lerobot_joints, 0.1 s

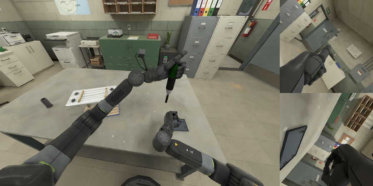R joints 34 25 -69 113 -43 -102 -1, 465 -184 883, 42 -89 -21, 90 43 0, 0, tips 18 41 106, 19 54 107, 7 44 69, -10 42 61, -21 40 56. L joints 60 12 -43 97 87 -34 62, 468 -144 1200, -39 -92 5, -92 38 -11, 0, tips 65 -95 80, 21 -40 75, 5 -39 76, -11 -36 75, -29 -44 76. Torso joints 278. Base. Head 7 38. Camera 104 12 1377, 75 10 -65, 13 -99 -1
{"right_j1.pos": 34.5, "right_j2.pos": 24.7, "right_j3.pos": -68.6, "right_j4.pos": 113.5, "right_j5.pos": -43.4, "right_j6.pos": -101.9, "right_j7.pos": -1.3, "right_grip.pos": 0, "right_thumb_x.pos": 17.7, "right_thumb_y.pos": 40.8, "right_thumb_z.pos": 105.7, "right_index_x.pos": 19.0, "right_index_y.pos": 53.8, "right_index_z.pos": 107.0, "right_middle_x.pos": 6.7, "right_middle_y.pos": 43.6, "right_middle_z.pos": 68.8, "right_ring_x.pos": -10.3, "right_ring_y.pos": 41.6, "right_ring_z.pos": 60.9, "right_little_x.pos": -21.1, "right_little_y.pos": 40.0, "right_little_z.pos": 55.6, "left_j1.pos": 60.3, "left_j2.pos": 12.4, "left_j3.pos": -43.4, "left_j4.pos": 96.8, "left_j5.pos": 86.7, "left_j6.pos": -33.7, "left_j7.pos": 61.8, "left_grip.pos": 0, "left_thumb_x.pos": 65.0, "left_thumb_y.pos": -95.2, "left_thumb_z.pos": 79.7, "left_index_x.pos": 21.4, "left_index_y.pos": -40.2, "left_index_z.pos": 75.4, "left_middle_x.pos": 4.7, "left_middle_y.pos": -38.8, "left_middle_z.pos": 76.3, "left_ring_x.pos": -10.8, "left_ring_y.pos": -35.5, "left_ring_z.pos": 74.9, "left_little_x.pos": -28.5, "left_little_y.pos": -43.8, "left_little_z.pos": 76.1, "t1.pos": 278.4, "forward.pos": 0.0, "left.pos": 0.0, "turn_left.pos": 0.0, "pan.pos": 7.4, "tilt.pos": 37.7}

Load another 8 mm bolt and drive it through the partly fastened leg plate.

{"right_j1.pos": 34.4, "right_j2.pos": 24.8, "right_j3.pos": -68.6, "right_j4.pos": 113.5, "right_j5.pos": -43.4, "right_j6.pos": -101.9, "right_j7.pos": -1.3, "right_grip.pos": 0, "right_thumb_x.pos": 17.7, "right_thumb_y.pos": 41.6, "right_thumb_z.pos": 105.5, "right_index_x.pos": 19.0, "right_index_y.pos": 52.6, "right_index_z.pos": 106.1, "right_middle_x.pos": 6.6, "right_middle_y.pos": 43.8, "right_middle_z.pos": 68.3, "right_ring_x.pos": -10.4, "right_ring_y.pos": 41.6, "right_ring_z.pos": 60.7, "right_little_x.pos": -20.7, "right_little_y.pos": 40.0, "right_little_z.pos": 55.9, "left_j1.pos": 61.1, "left_j2.pos": 4.1, "left_j3.pos": -41.1, "left_j4.pos": 85.0, "left_j5.pos": 105.6, "left_j6.pos": -45.5, "left_j7.pos": 40.4, "left_grip.pos": 1, "left_thumb_x.pos": 64.0, "left_thumb_y.pos": -95.7, "left_thumb_z.pos": 79.8, "left_index_x.pos": 21.5, "left_index_y.pos": -40.8, "left_index_z.pos": 71.2, "left_middle_x.pos": 4.7, "left_middle_y.pos": -40.6, "left_middle_z.pos": 71.3, "left_ring_x.pos": -11.0, "left_ring_y.pos": -36.5, "left_ring_z.pos": 71.1, "left_little_x.pos": -28.6, "left_little_y.pos": -43.3, "left_little_z.pos": 74.1, "t1.pos": 278.6, "forward.pos": 0.0, "left.pos": 0.0, "turn_left.pos": 0.0, "pan.pos": 7.4, "tilt.pos": 37.7}
